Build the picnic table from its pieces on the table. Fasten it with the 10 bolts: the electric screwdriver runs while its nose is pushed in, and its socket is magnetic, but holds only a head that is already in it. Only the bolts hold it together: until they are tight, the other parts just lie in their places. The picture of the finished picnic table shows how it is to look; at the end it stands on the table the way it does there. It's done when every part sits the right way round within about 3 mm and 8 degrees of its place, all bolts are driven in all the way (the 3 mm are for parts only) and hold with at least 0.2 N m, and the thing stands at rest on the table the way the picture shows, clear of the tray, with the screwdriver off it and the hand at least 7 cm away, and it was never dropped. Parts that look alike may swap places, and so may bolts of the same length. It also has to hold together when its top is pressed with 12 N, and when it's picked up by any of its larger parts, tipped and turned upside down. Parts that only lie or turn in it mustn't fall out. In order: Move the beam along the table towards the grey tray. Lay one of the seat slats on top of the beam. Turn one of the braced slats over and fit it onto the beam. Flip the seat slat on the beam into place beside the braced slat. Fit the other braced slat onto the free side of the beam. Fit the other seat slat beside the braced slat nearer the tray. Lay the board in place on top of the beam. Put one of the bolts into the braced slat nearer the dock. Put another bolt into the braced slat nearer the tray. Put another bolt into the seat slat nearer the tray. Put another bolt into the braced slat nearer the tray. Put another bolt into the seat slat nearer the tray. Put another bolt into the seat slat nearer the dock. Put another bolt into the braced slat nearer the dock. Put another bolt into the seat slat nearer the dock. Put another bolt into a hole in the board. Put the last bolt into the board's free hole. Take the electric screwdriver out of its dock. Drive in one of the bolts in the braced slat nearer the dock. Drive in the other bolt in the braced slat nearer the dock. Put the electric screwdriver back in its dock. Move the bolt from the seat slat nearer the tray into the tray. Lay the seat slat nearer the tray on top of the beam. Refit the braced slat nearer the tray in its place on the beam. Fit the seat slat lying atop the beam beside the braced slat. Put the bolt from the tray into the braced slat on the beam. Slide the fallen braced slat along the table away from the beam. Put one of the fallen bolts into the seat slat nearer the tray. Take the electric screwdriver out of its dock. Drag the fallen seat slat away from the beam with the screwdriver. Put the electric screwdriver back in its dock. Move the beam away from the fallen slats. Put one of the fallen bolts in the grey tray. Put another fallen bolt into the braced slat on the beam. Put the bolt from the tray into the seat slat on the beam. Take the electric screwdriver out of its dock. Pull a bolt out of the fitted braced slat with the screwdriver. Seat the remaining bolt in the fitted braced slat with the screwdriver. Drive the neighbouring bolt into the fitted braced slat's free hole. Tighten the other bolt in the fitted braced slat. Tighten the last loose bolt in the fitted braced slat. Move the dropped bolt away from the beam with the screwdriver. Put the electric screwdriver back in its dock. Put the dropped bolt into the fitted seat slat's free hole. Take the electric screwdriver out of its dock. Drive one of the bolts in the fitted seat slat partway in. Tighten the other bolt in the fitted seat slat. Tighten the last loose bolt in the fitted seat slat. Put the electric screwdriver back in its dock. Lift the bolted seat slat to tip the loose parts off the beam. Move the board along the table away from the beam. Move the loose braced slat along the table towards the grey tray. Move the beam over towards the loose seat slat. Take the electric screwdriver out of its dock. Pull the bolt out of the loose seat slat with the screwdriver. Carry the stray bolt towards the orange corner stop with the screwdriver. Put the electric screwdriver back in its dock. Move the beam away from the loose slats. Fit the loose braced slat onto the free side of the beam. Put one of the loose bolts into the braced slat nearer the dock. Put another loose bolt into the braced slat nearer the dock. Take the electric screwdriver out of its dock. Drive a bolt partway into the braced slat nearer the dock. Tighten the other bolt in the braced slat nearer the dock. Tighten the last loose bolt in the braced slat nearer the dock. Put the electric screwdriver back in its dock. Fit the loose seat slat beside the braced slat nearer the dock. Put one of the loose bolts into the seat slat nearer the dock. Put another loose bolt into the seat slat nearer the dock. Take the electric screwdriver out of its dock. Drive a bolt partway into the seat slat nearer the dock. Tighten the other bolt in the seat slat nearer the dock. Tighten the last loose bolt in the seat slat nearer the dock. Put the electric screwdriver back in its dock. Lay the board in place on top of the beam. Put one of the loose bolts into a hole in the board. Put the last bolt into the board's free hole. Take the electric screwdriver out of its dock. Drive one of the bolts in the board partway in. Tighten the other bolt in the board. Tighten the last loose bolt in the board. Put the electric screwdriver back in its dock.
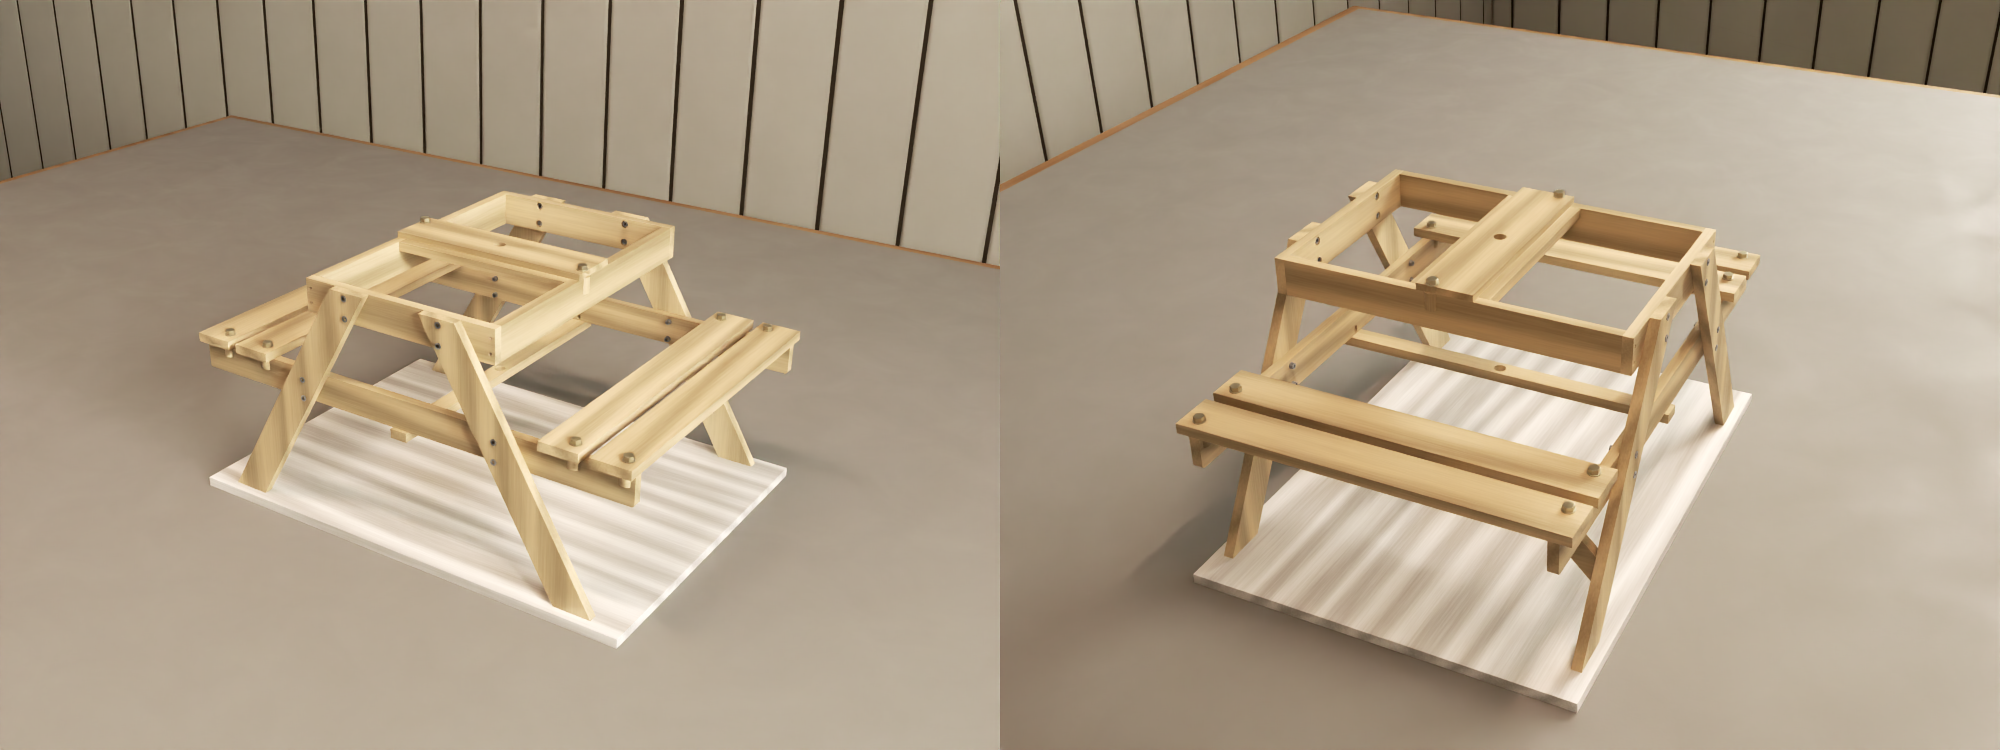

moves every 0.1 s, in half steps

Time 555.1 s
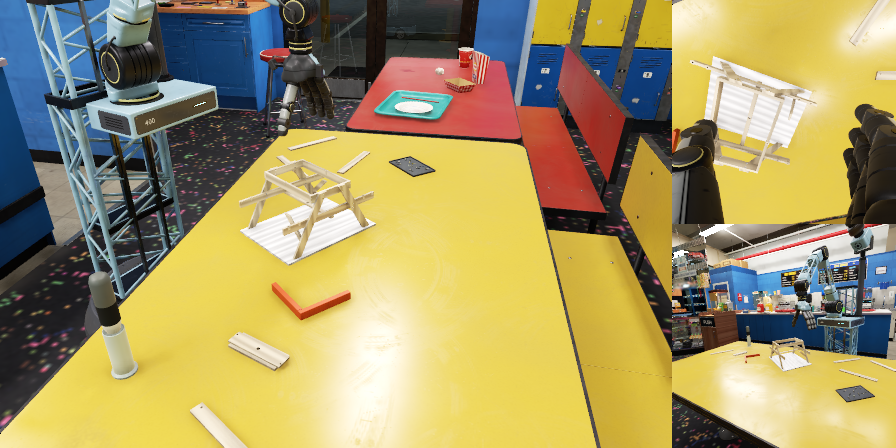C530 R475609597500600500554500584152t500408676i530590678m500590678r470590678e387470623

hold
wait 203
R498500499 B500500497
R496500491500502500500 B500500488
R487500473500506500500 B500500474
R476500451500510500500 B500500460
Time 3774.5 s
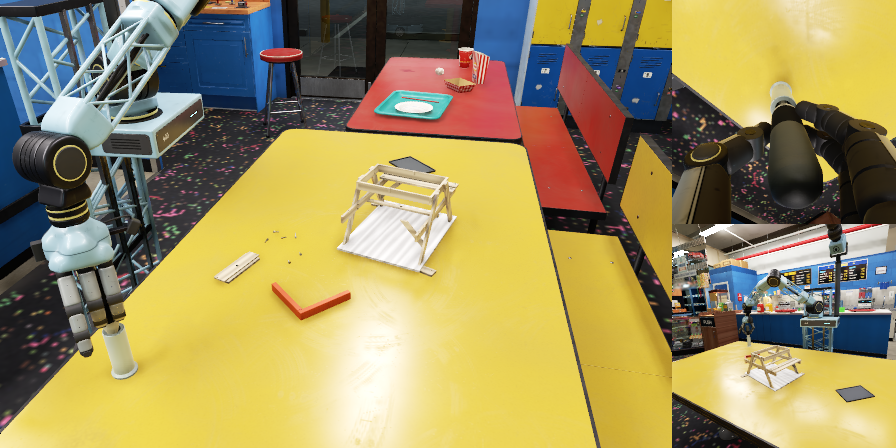C530 R392641433503600494549493413025t500477676i530521678m500525678r470595676e427515530

Rt500500499i500500499m500500499
Rt500498499i500502499m500503500
Rt500493499i500508499m500508500r500511494
Rt500487500i500513500m500511500r500517491
Rt500486500i500515500m500512500r500517490
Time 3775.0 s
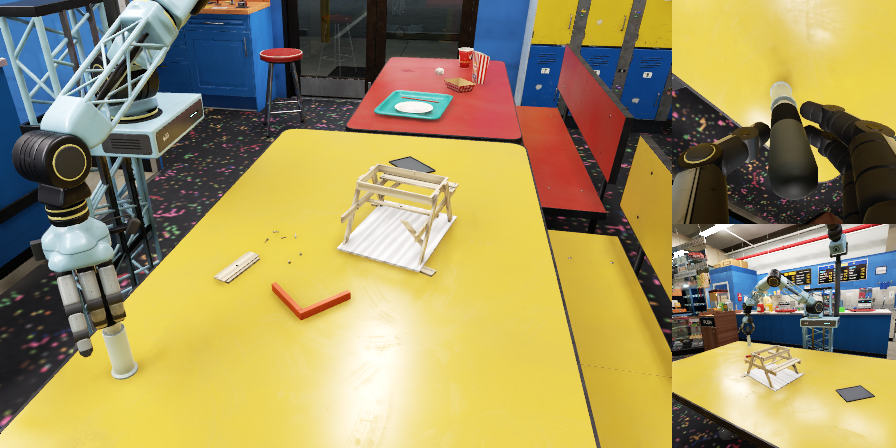C530 R392641433503600494549493413035t500472675i530526677m500530678r470600674e427514530

Rt500489501i500510500r500516490
Ri500505500m500504500r500513490
Rm500501500r500511492
Rm500499500
Rr500504497
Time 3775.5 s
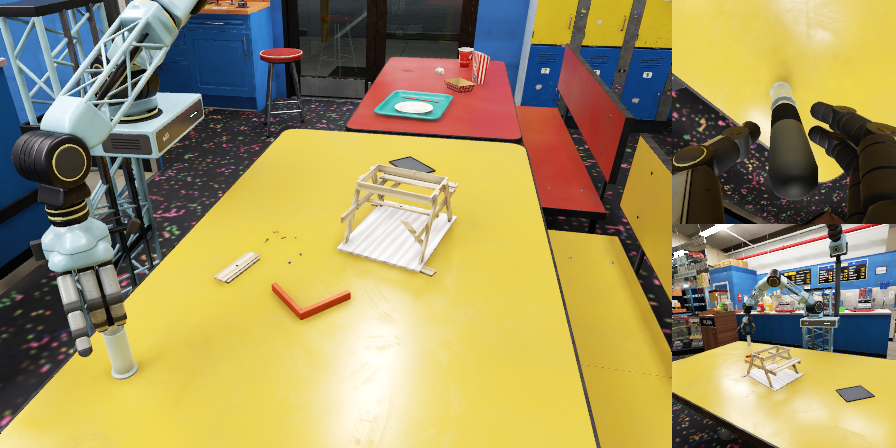C530 R392641433503600494549493413057t500460676i530538678m500540678r470622659e427514530

R500494500
R500486500
R499470502
R500454504
R501436503e498472524
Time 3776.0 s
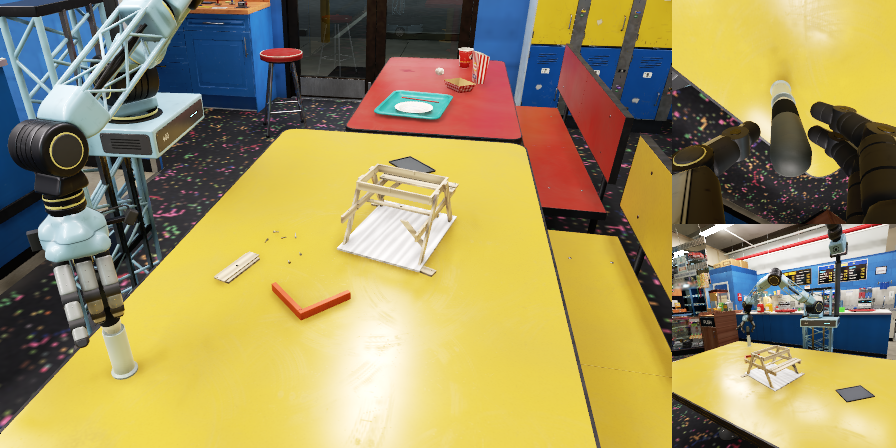C530 R392634433503600494549493413056t500460676i530538678m500539678r470624657e426511532

R500422500
R500410500
R499406502e490464531
R499412502
R502428501
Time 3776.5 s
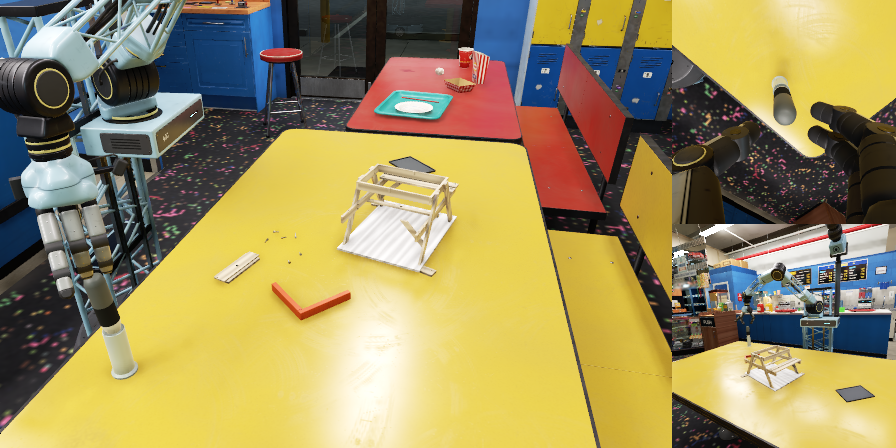C530 R392611433503600494549493413056t500460676i530538678m500539678r470624657e424501540

R501448498
R499466497
R500486500
hold
hold
R500500500
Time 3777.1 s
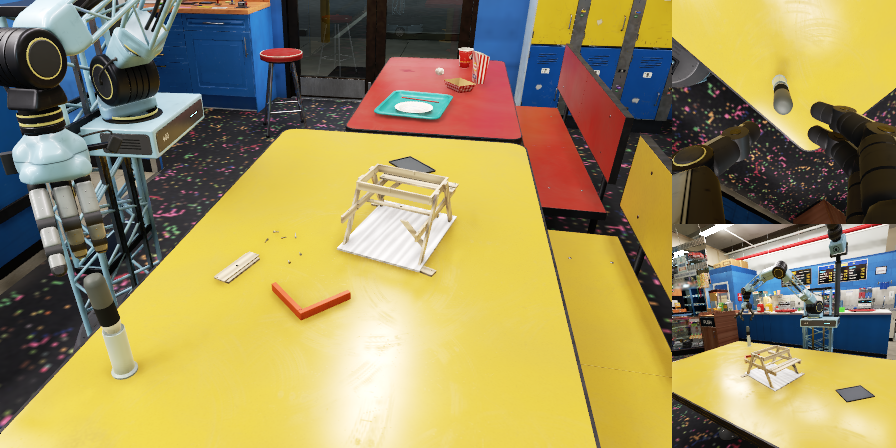C530 R392603433503600494549493413056t500460676i530538678m500539678r470624657e422498542

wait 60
Rt500498501i500502501m500501501r500499500
Rt500488504i500512504m500511504r500493506
Rt500470505i500530504m500529504r500483512
Rt500458502i500538502m500537502r500476515
Rt500458496i500535497m500535497r500480511
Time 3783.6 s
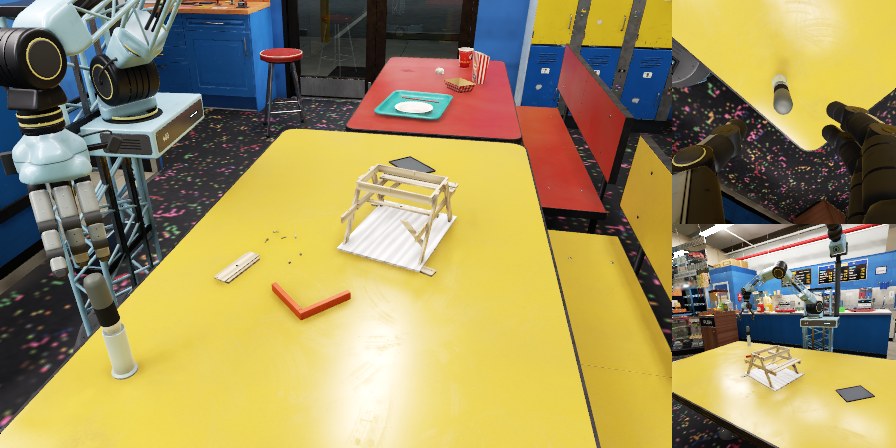C530 R392603433503600494549493413106t500435681i530565683m500565683r470605672e422498542

Rt500473495
Rt500487496i500514496m500515496r500500499
Rt500494498i500508498m500508498r500504497
Rm500505499r500505496
Rt500498499r500505497
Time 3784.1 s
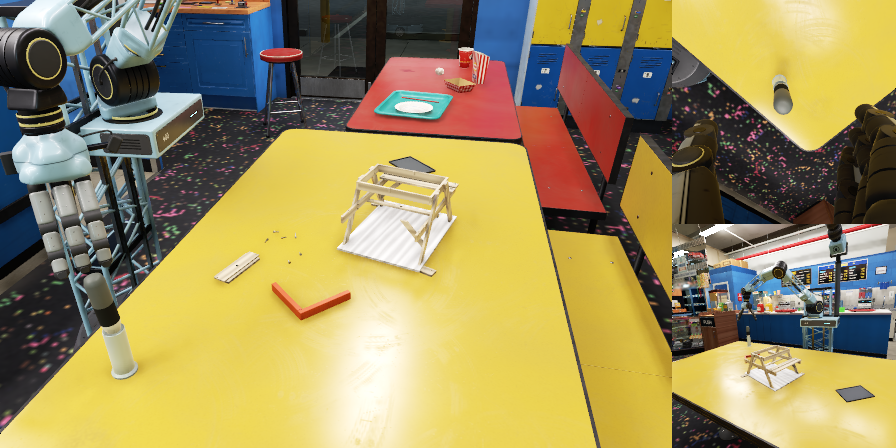C530 R392603433503600494549493413152t500407676i530591678m500590678r470589681e422498542

hold
Rr500505496
Rr500505496
Rr500506496
Rr500500499
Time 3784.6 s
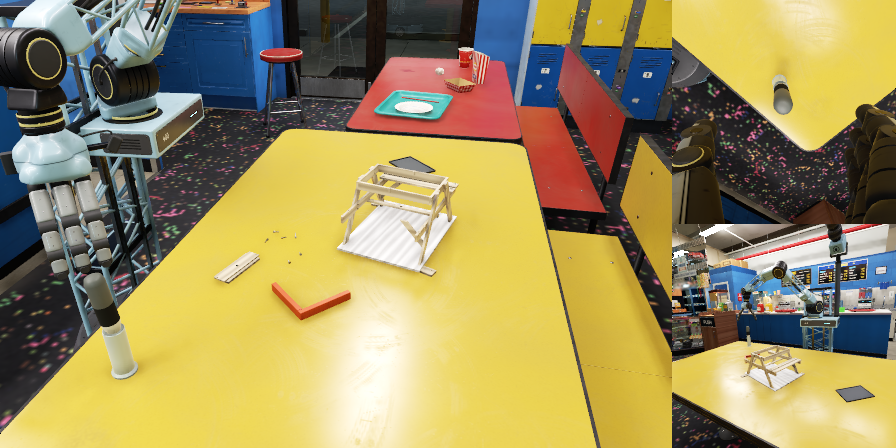C530 R392603433503600494549493413152t500408676i530591678m500591678r470593678e422498542

hold
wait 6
R505500503500498500500t500501500i500499500m500499500
R515500510500496500500t500504502i500497501m500497501r500498501e510500510
R528502524502490501500t500509504i500495502m500495502r500495502
R545506540501482503500t500513505i500493503m500493503r500493503
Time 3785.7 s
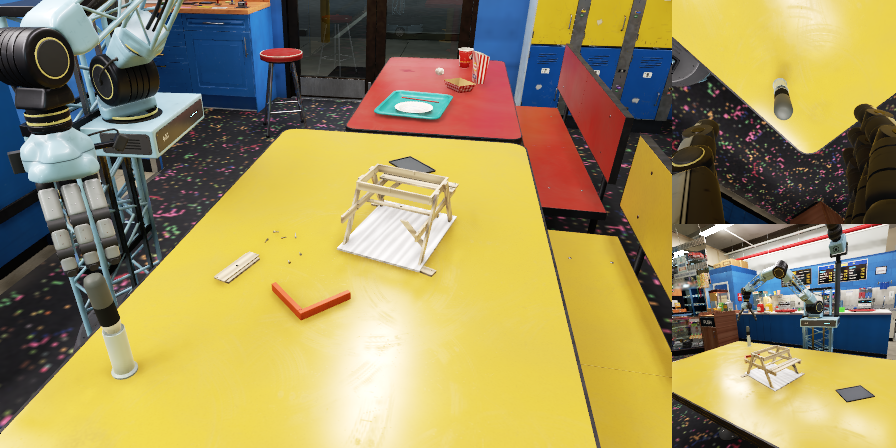C530 R395604436503600495553494415152t500411677i530588679m500588679r470589679e424498545

R561508551501474503500i500494502m500494502r500494501
R574510560504470502500t500507502r500496501e522482553
R577512564504470502500
R574514565503470504500
R573512566503468504500t500488494i500506497m500506497r500506497
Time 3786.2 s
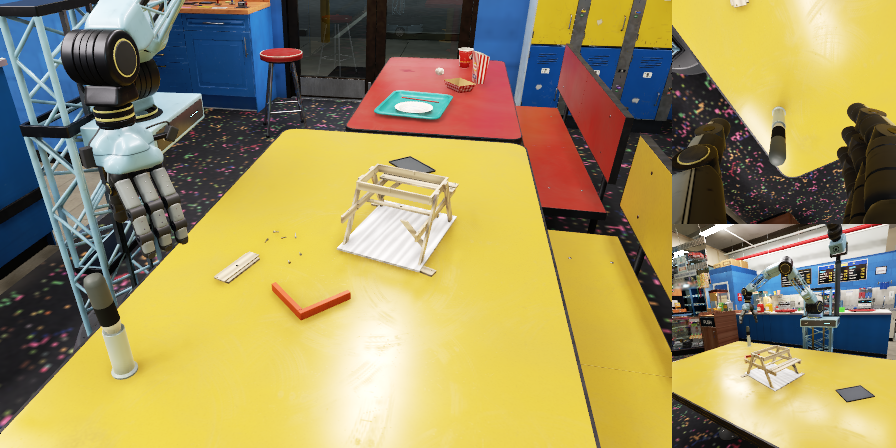C530 R414607452502600497573496432138t500421681i530582681m500582681r470583681e428492559

R574510565504468502500t500488494e516488551
R576508566504470502500t500490496i500505498
R579506565504470502500t500495498
R579508565504468502500m500501500
R579510565504468502500e511492547
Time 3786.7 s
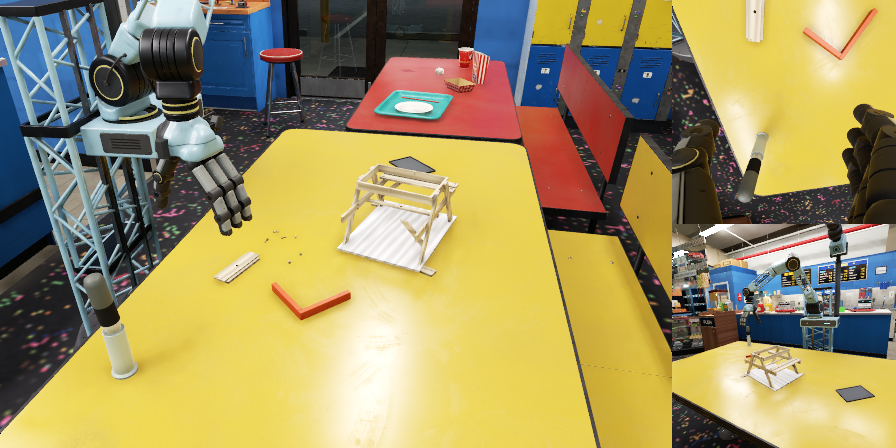C530 R435609469500600499590499457152t500410676i530588678m500588678r470589678e431488573

R578510567502468501500
R580510568502470501500
R579510565502470501500
R579512565502468501500e511498540
R578512567502468501500
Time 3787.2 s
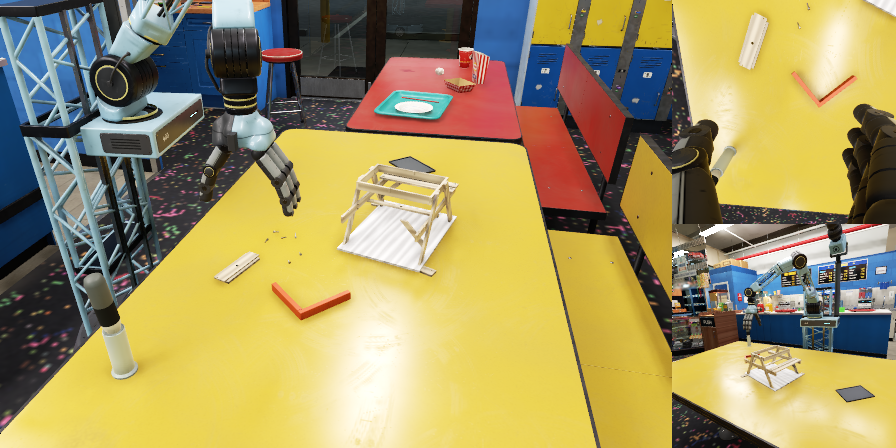C530 R456612487499600501599501485152t500409676i530588678m500589678r470589678e434487585

R577510564502468501500
R578510562502468501500
R580510563503468499500e512504533
R580510568501470498500
R578510567501470498500
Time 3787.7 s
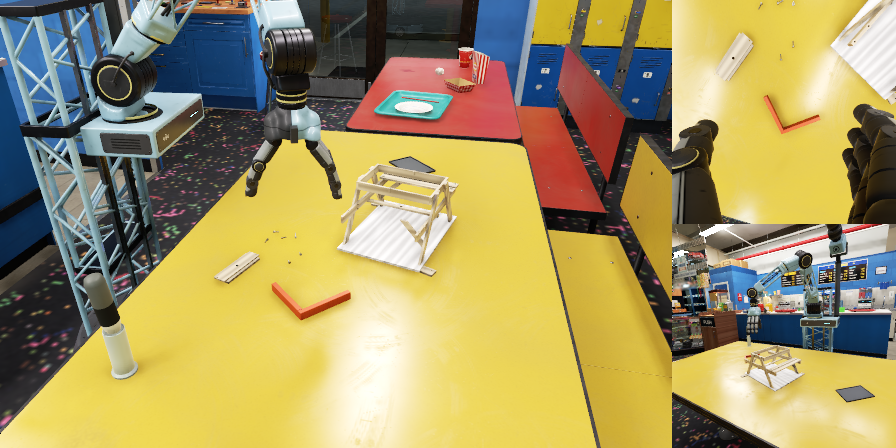C530 R477615505498600501599502516152t500409676i530588678m500589678r470589678e437487595

R576508566500468500500
R576508566500468500500e512508529
R575510567501468498500
R574510565501468498500
R574510565501468498500e519514524
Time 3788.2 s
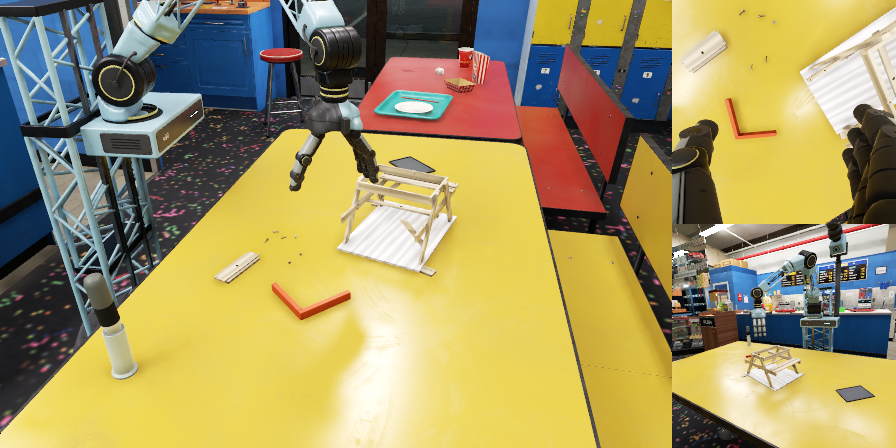C530 R498618523498600501590502545152t500409676i530588678m500589678r470589678e440489602

R580512566501468498500
R580512566501470498500
R577510564501470498500
R575510563501468498500
R578508562499468497500e522524519
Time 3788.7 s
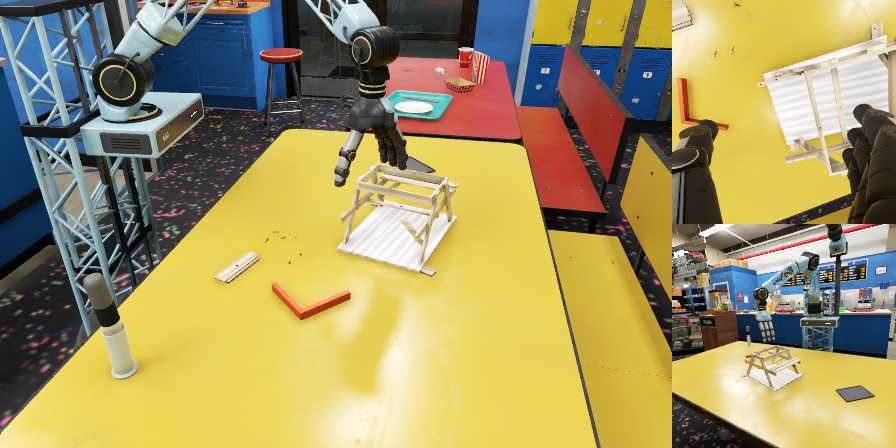C530 R519621541498600500572501569152t500409676i530588678m500589678r470589678e445494607

R576510561500468496500
R574512565502470496500
R566514558502474496500
R554520547501478498500e522526514
R538518531499484497500
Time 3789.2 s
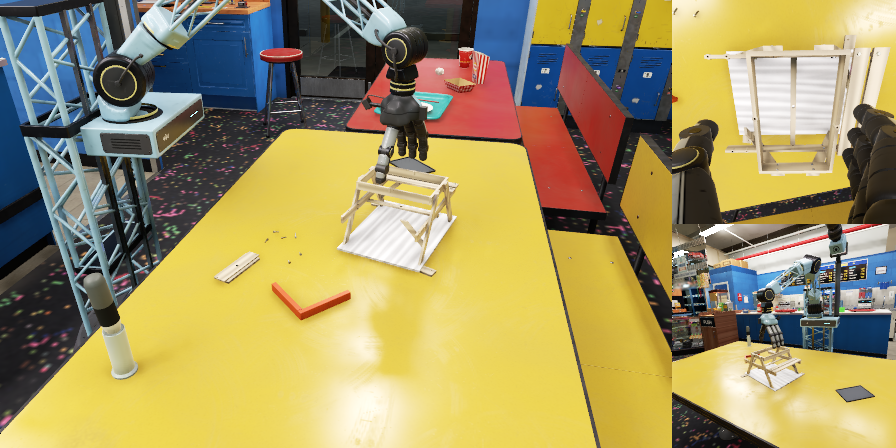C530 R537624555499600501553500585152t500409676i530588678m500589678r470589678e452502611

R523516517499490497500
R511508506501496498500
hold
hold
hold
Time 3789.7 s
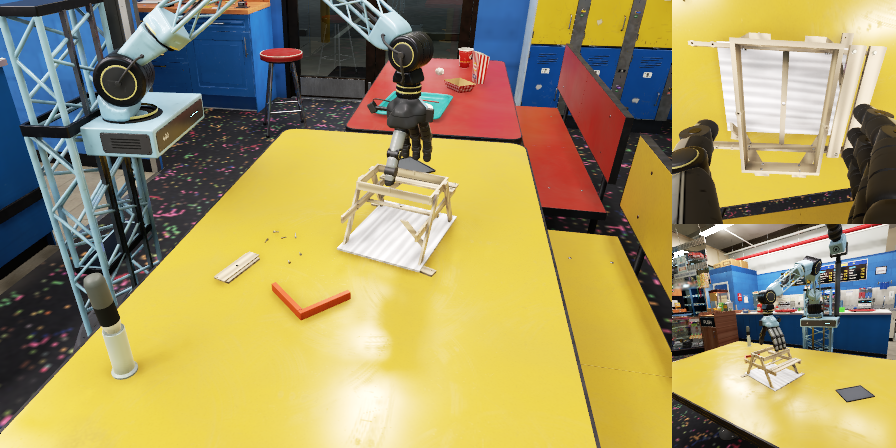C530 R541627559500600500548500588152t500409676i530588678m500589678r470589678e453504612

hold
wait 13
R500502500
R500510500
R498520499
R498530499
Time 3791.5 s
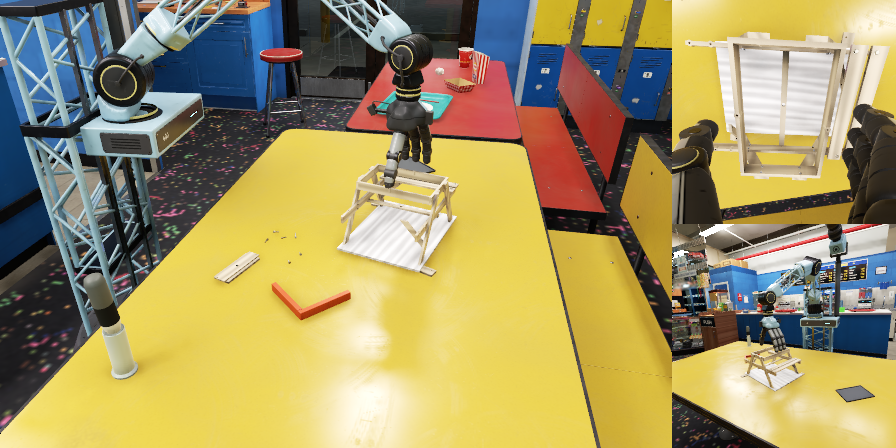C530 R541629559500600501548499588152t500409676i530588678m500589678r470589678e454505611

R498534499
R500534500
R500528500
R500520500
R500512500
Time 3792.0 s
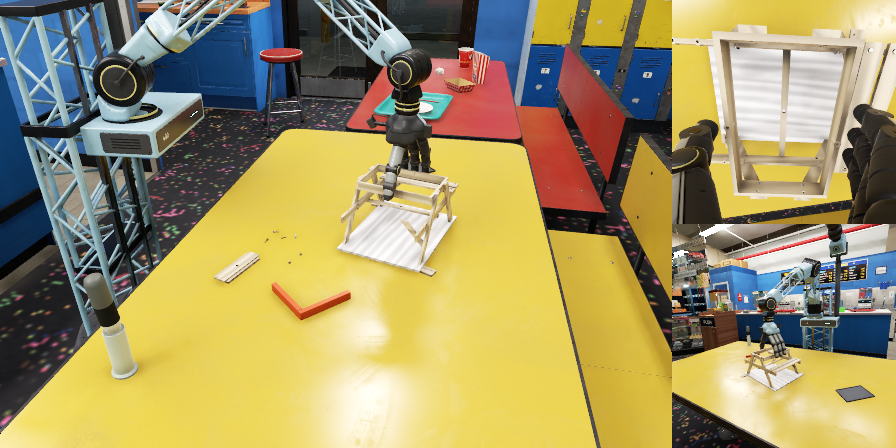C530 R541637559500600501548499588152t500409676i530588678m500589678r470589678e456508610

R500506500
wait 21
Rt500501500r500499500
Rt500504500i500496500m500496500r500496500
Rt500508500i500493500m500493500r500492500
Rt500510500i500490500m500490500r500490500
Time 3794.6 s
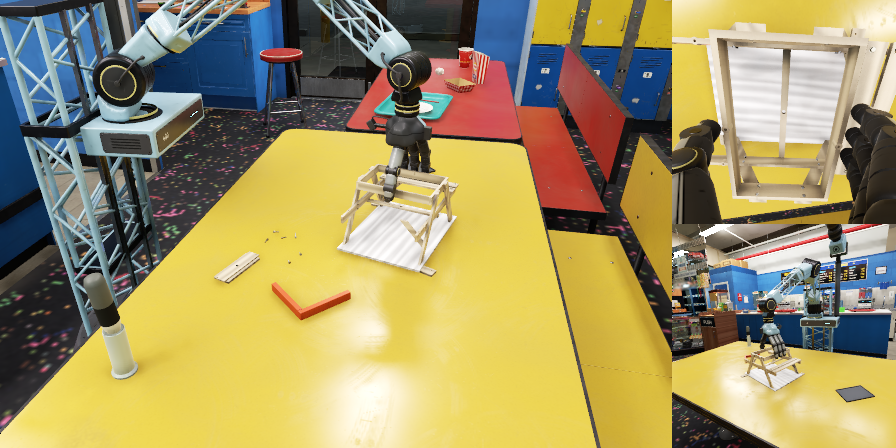C530 R541638559500600501548499588148t500413676i530584678m500584678r470584678e457508610

Rt500511500i500490500m500490500r500490500
Rt500509500i500490500m500490500r500490500
Rt500507500i500490500m500489500r500490500
Rt500497500i500501500m500501500r500500501
Rt500501502i500501501m500501501r500500501
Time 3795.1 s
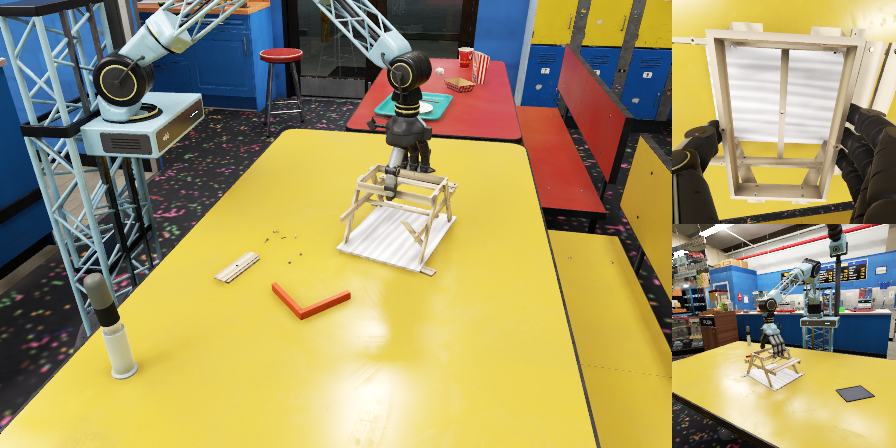C530 R541638559500600500548500588130t500420675i530573678m500573678r470573678e457508610

Rt500507503i500500501m500500501r500499501
Rt500509503i500495501m500495501r500495501
hold
Rt500510501i500493500m500492500r500491500
Rm500493500
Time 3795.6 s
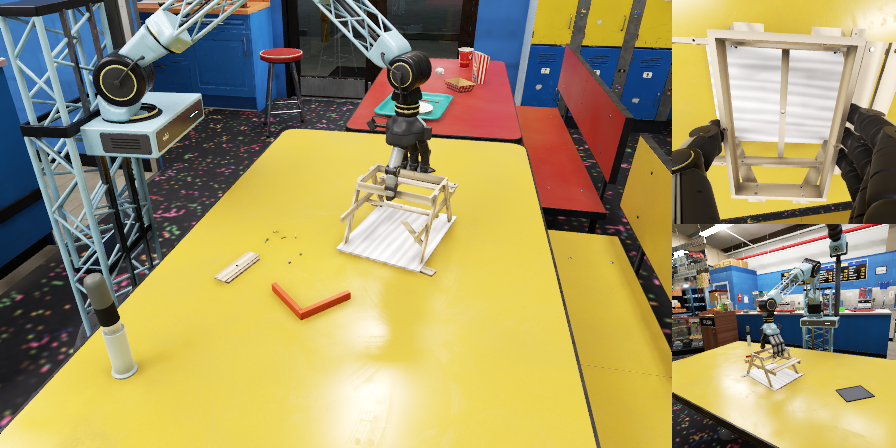C530 R541638559500600500548500588128t500421677i530573679m500573678r470573678e457508610

hold
Rm500495501r500494501
Rt500511502
hold
Rm500494501r500493501
hold
hold
hold
hold
hold
hold
hold
hold
hold
hold
hold
Rt500510502
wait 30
R500496500
R500494500i500494501
R500490500
R500484500e496494507
R500476500
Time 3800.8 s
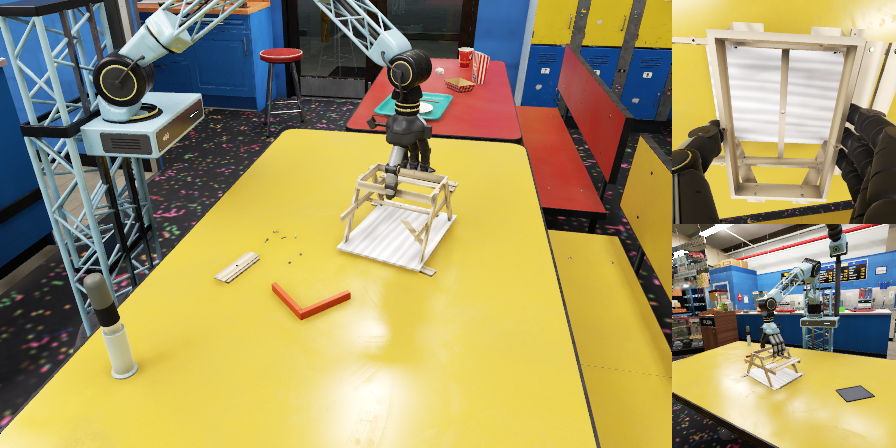C530 R541637559500600500548500588128t500421676i530573678m500573678r470573678e456508611

R499472502
R498470499
R498474499
R500480500
R502486501
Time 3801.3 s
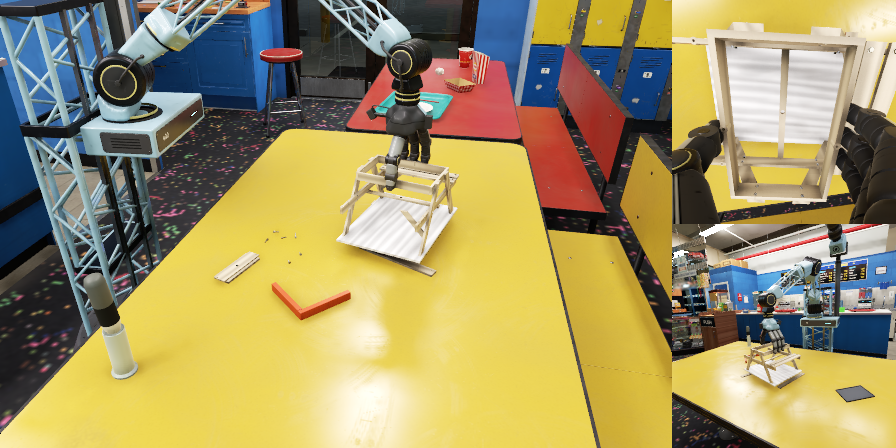C530 R541630559500600500548500588128t500421676i530573678m500573678r470573678e454505611

hold
R500496500
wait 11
R497496501
R494496506500498500500
R490496515
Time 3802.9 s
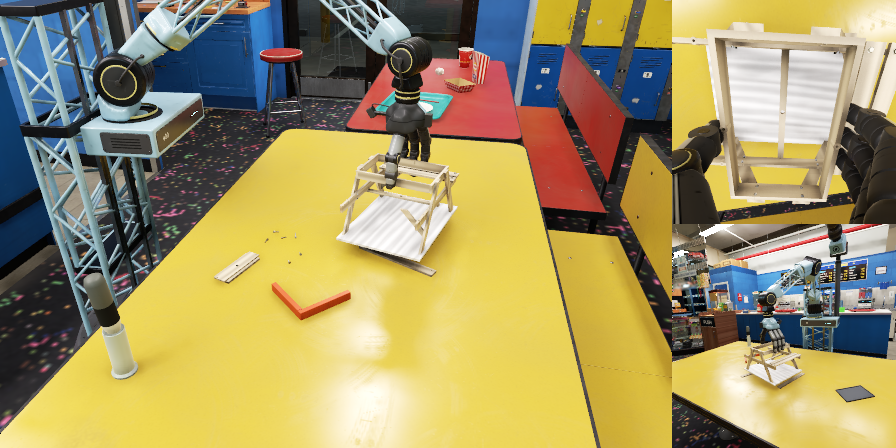C530 R540630559500600500547500588128t500421676i530573678m500573678r470573678e454504612

R483496523500496500500
R476496532500494500500
R468496539500492500500
R461496547500492500500e472472531
R460498553500492500500t500509502
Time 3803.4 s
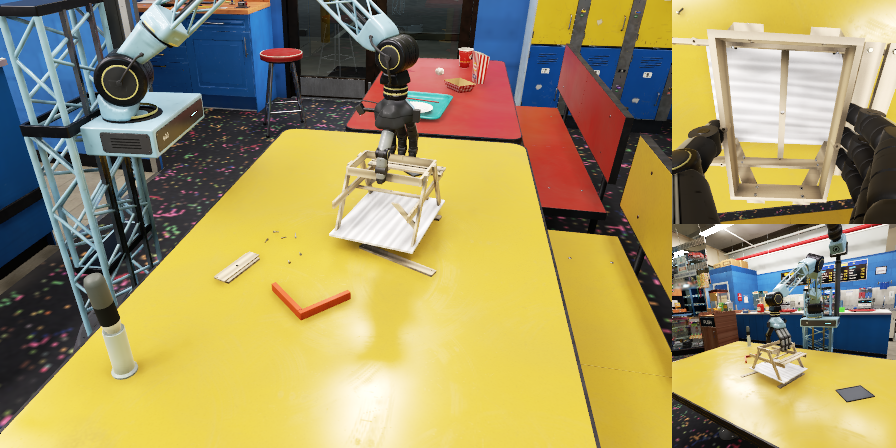C530 R533630568500600500542500591128t500421676i530573678m500573678r470573678e448498617

R461498556500492500500
R460498553502490501500
R457498554502490501500t500510502m500495501
R456496556500492500500
R458496557500492500500
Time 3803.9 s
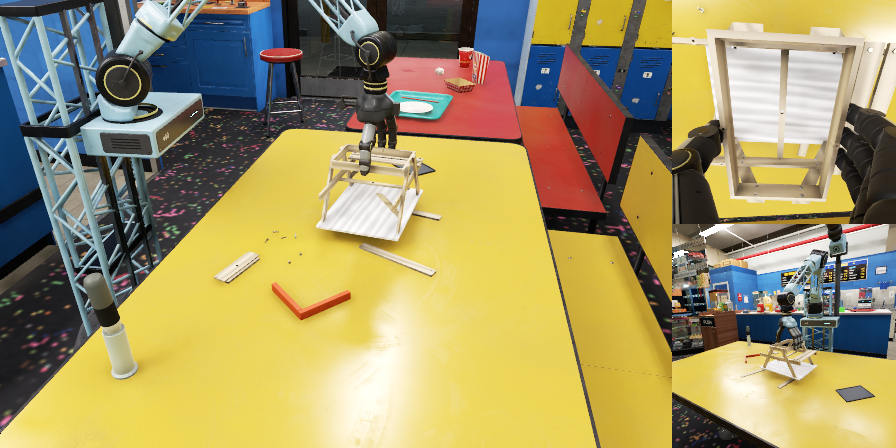C530 R522630583501600500535499594128t500421676i530572678m500573678r470572678e439490624

R459498555500490500500e469480529
R459498555501490503500
R456494556501492503500
R456494553500492500500
R457496552500492500500
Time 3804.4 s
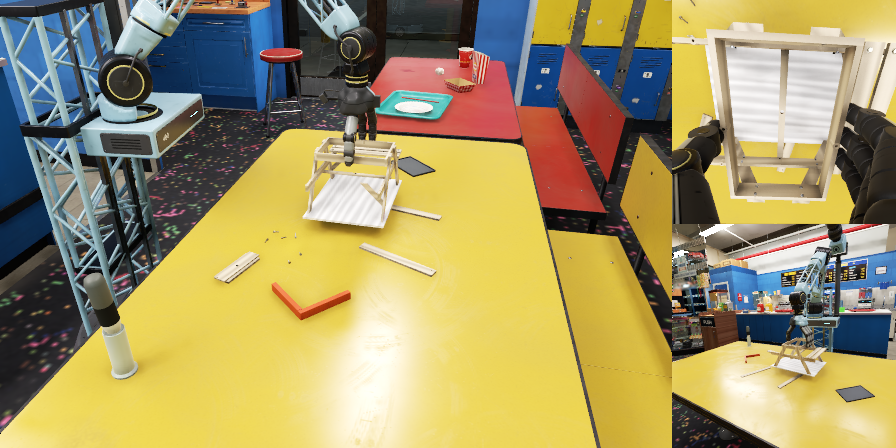C530 R512630597500600500527500596128t500421676i530572678m500572678r470572678e430484630

R457496554502490501500
R458496553501490503500
R458496553501490503500
R457498554500492500500
R457500554500492500500e468484521
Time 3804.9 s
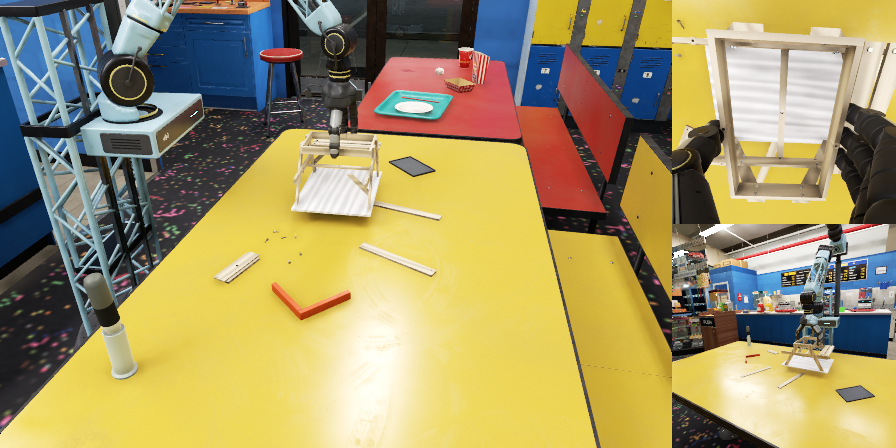C530 R499630613500600500518500598128t500421676i530572678m500572679r470572678e421478634

R457500554502490501500
R459500555502490501500
R459496555500492500500
R458496553500492500500
R464500546502492501500
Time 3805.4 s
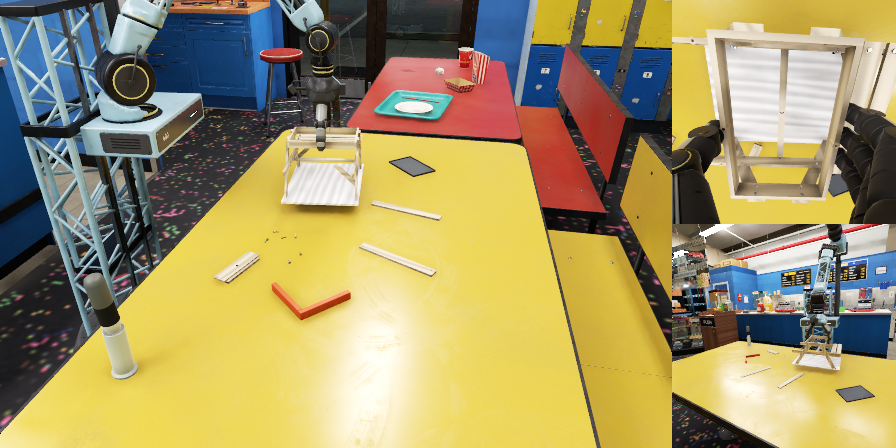C530 R488630628500600500510500600128t500421676i530572678m500572679r470572678e412474638

R471504537502494501500
R474508531501494503500
R482510525
R491508513500498500500e497504514
R495506504r500493501
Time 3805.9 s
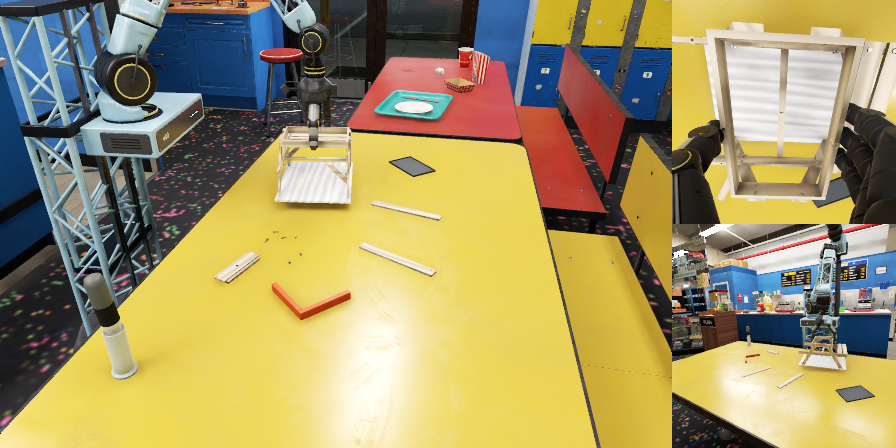C530 R482633635499600500505500600128t500421676i530572678m500572679r470572678e410474641

R498504504
R499502502
hold
hold
hold
